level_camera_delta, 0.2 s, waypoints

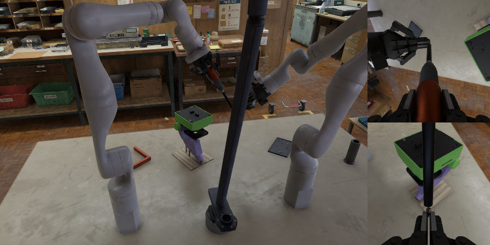R 224 539 1052, -74 67 2, 3 0 100, 2. L 104 374 1052, 49 82 29, -87 50 3, 34. Camera 813, -2 50 87, 100 3 0

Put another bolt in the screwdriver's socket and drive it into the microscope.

R500500500500500500498 L503505500500500500466
